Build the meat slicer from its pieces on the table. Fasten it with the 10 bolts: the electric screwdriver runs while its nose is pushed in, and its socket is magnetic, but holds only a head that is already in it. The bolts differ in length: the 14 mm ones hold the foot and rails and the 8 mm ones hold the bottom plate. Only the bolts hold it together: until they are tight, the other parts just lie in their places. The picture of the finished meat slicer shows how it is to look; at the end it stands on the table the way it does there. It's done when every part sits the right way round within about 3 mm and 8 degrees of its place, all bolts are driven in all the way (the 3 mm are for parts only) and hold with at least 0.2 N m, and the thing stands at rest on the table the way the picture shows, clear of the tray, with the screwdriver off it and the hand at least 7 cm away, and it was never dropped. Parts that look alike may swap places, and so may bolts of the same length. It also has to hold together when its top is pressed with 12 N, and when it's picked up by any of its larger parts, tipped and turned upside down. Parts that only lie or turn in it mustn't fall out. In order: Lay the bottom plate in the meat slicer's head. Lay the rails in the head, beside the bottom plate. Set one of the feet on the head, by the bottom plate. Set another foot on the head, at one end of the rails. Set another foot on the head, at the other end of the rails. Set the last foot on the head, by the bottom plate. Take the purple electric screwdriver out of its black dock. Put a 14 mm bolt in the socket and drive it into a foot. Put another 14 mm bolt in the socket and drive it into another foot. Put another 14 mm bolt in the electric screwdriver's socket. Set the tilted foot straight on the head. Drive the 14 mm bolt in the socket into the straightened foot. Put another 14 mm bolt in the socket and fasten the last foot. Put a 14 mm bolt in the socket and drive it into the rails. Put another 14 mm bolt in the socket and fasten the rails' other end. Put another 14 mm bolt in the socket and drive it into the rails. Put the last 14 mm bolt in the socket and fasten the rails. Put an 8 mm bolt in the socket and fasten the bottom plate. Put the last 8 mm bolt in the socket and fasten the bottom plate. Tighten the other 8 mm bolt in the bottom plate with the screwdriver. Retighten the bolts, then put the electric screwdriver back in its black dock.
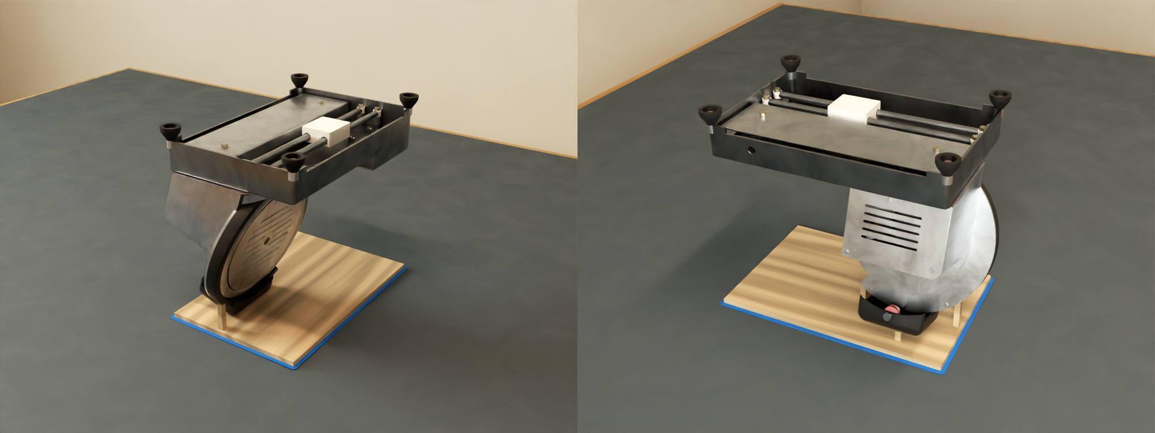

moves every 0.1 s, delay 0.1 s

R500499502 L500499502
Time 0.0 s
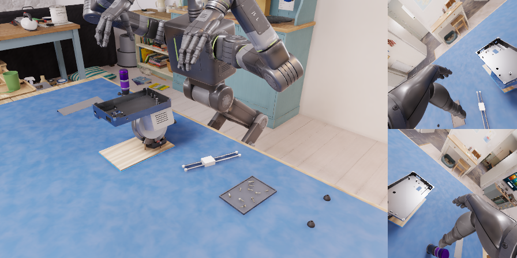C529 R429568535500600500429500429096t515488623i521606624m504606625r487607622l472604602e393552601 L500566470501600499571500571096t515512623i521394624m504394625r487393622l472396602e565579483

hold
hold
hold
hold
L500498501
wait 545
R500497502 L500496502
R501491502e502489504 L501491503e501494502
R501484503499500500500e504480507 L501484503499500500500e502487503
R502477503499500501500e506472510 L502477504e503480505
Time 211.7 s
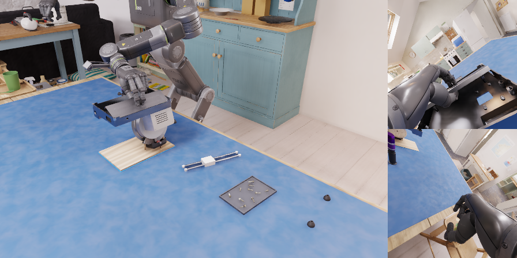C529 R324574656499600499483499402019t517523606i517571608m506544575r490541566l478539560e338549754 L451607485533584457446554564013t516465623i523437625m506436624r490457556l478458551e492555551

Lt500499500i500504499m500503499
Lt500501500i500503499m500502499
Lt500502501i500502499m500501500
Lt500502500r500501502l500501501
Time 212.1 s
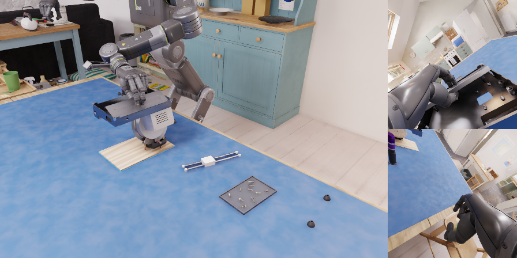C529 R324574656499600499483499402019t517523606i517571608m506544575r490541566l478539560e338549754 L451607485533584457446554564015t515467623i524437625m506436624r490457556l478458551e492555551

Ll501501502
Li500501500m499500500r500501503
Lt500497500i500502500m500501500
Lt501494499i499504499m500503499r500500499
Lt501493499i499505499r500499498l500500499
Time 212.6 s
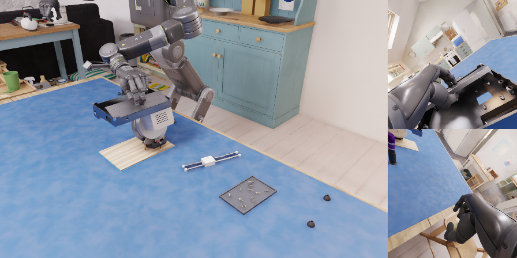C529 R324574656499600499483499402019t517523606i517571608m506544575r490541566l478539560e338549754 L451607485533584457446554564018t515469623i524436625m506435625r490458559l479459553e492555551

Lt501496499l500499498
Lt500499500i500504499r500499498
Lt500501500i500503499m500502499
Lt500501500i500502499r499500500l500501501
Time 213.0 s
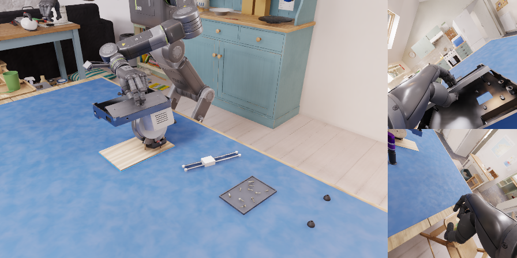C529 R324574656499600499483499402019t517523606i517571608m506544575r490541566l478539560e338549754 L451607485533584457446554564015t516467623i523437625m506436625r490457557l479458552e492555551

Lt500501500m500501500r500501502l500501502
Lt500499500
Lt500496500i499503500m500502500
Lt500495499
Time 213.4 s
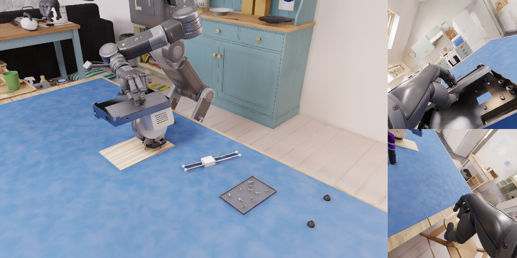C529 R324574656499600499483499402019t517523606i517571608m506544575r490541566l478539560e338549754 L451607485533584457446554564018t516469624i524437625m506435625r490458559l479459553e492555551

Lt500497499r500500499l500500499
Lt500500499i500503499m500502499
Lt500502500i500502499m500501499l501500500
Lr500500501l500500502
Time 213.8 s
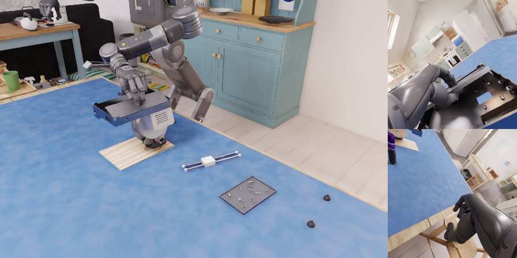C529 R324574656499600499483499402019t517523606i517571608m506544575r490541566l478539560e338549754 L451607485533584457446554564017t516468623i523437625m506436625r490458558l478459552e492555551

Lt500498500r500500502
Lt501494499i500504499m500503499r500500501l500500501
Lt501495499r500500499l500500499
hold
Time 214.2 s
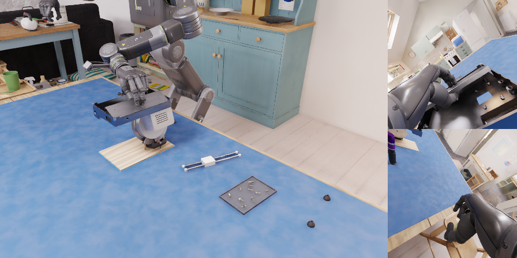C529 R324574656499600499483499402019t517523606i517571608m506544575r490541566l478539560e338549754 L451607485533584457446554564016t516467623i524437625m506435624r490458560l478459554e492556551

Lr499499498l500499498
Li499504499r499499498
Lt500498500
Lt500499500
hold
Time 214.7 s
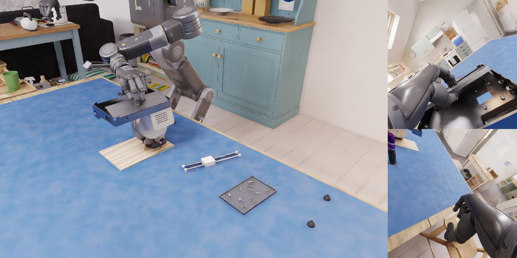C529 R324574656499600499483499402019t517523606i517571608m506544575r490541566l478539560e338549754 L451607485533584457446554564016t516467623i524437625m507435624r489457557l478458552e492555551

Li500503499
Lt500499500m500502500r500500501
Ll501501501
hold
Li499502500r500501501
Lt500499500m500501500l500500501
Lr500501501
Lt500501500r500500501l500500501
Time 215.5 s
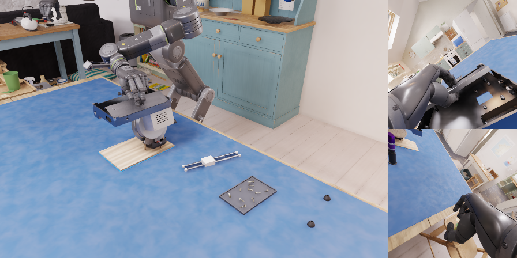C529 R324574656499600499483499402019t517523606i517571608m506544575r490541566l478539560e338549754 L451607485533584457446554564018t516469624i523436625m507435625r490458558l478459553e492555551

Li500501500m500501500r500500502l501501501
Lt500501500m499500500r500500502l501501502
Lr500501503
Ll500500502
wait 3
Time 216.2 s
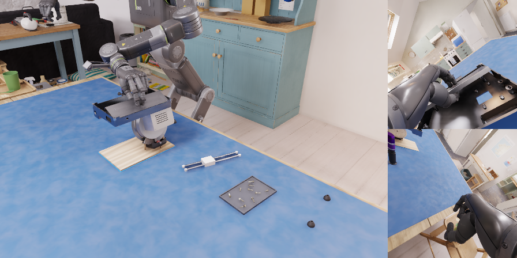C529 R324574656499600499483499402019t517523606i517571608m506544575r490541566l478539560e338549754 L450607485532584457446554564019t516470624i523436626m506435625r490459562l479460557e492555551

hold
Lt500499500
L501500499
hold
L501500499500499500500
Lt499500500
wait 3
Lt501500500r500500501
Ll500500501
hold
hold
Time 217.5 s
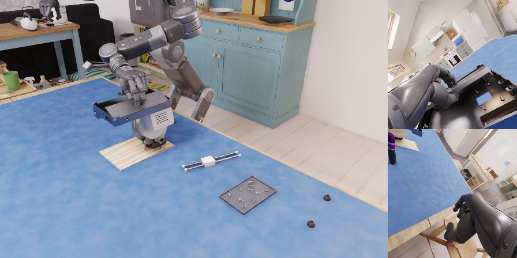C529 R324574656499600499483499402019t517523606i517571608m506544575r490541566l478539560e338549754 L451607485533584457445554564019t516470624i523436625m506435625r490459563l478460557e491556551

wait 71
L500500500500498500500
L499500501500495500500
L499500501500494500500
L499500502500495500500
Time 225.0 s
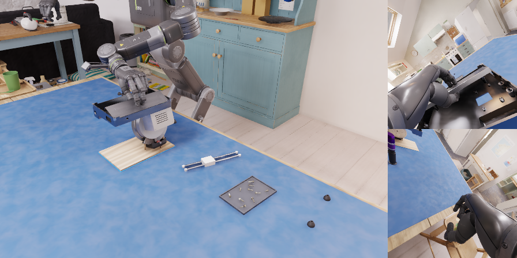C529 R324574656499600499483499402019t517523606i517571608m506544575r490541566l478539560e338549754 L450607485535584459443554561020t516470624i523436626m506435625r490459563l478460557e490556551

Lt499500500
L500500501i500500499m501502500r500500502l500501502
hold
Lr500500502
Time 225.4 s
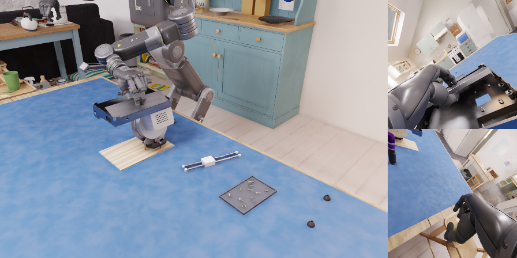C529 R324574656499600499483499402019t517523606i517571608m506544575r490541566l478539560e338549754 L450607485536584460441554560021t515470624i524435625m506434625r490459564l478461558e488557551

Li500501500m500503500
hold
Lm500504499
hold
Li500501500
L500500500500500501500m499504499
Li500501500
Lm499505498
Li500501500
hold
hold
hold
Lm500505498
Lm500506498
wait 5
Lm500506498
hold
hold
Lm499507498
hold
hold
hold
hold
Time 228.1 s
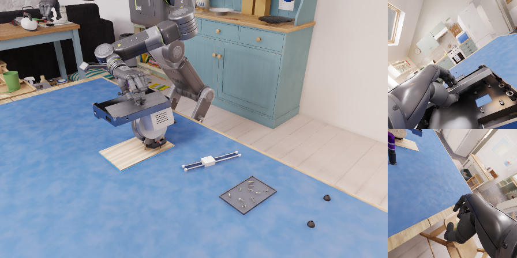C529 R324574656499600499483499402019t517523606i517571608m506544575r490541566l478539560e338549754 L450607485536584459440554559020t515471624i524436625m506435626r490459566l478461559e488556551

Lm500507498
Lt500501500
Li500499500
hold
hold
Lt500499500
Lm500507497
hold
hold
Lm499507497
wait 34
L501501502
L502501502501501500500e503496499
L504501502
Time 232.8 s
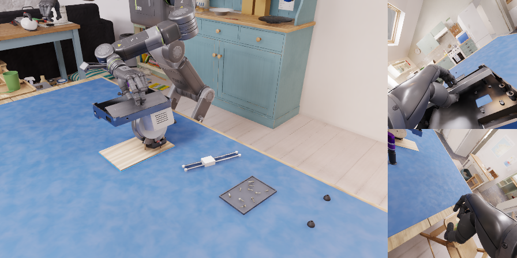C529 R324574656499600499483499402019t517523606i517571608m506544575r490541566l478539560e338549754 L450607485536584459440554559020t515471624i524435625m506436625r490459566l478461559e488556551

L506501502500502500500
L506501502m500507498
hold
L502501501501500501500
